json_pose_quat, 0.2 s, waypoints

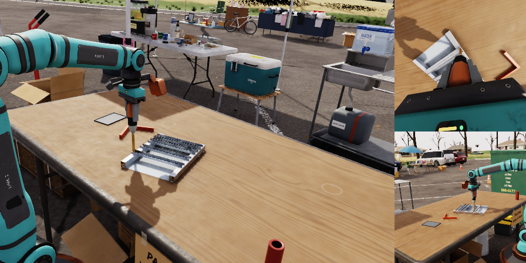R 552 118 186, 1 -2 -100, 4 100 -2, 34. Base. Camera -182 -840 659, 70 59 -40, 67 -74 8
{"arm": {"position": [0.552, 0.118, 0.186], "rotation": [0.005, 0.019, 1.000, -0.008], "gripper": 0.034}, "base": [0.000, 0.000, 0.000]}

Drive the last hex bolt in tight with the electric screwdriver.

{"arm": {"position": [0.551, 0.118, 0.182], "rotation": [0.003, 0.019, 1.000, -0.008], "gripper": 0.024}}
